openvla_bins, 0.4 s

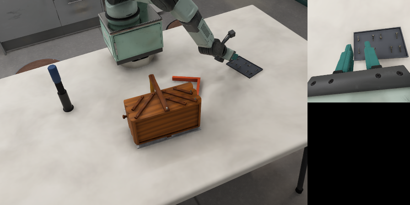R 374 -226 1400, 63 4 78, 66 50 -56, 28. Camera 920, -8 -71 -70

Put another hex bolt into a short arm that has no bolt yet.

134 133 145 134 134 124 76
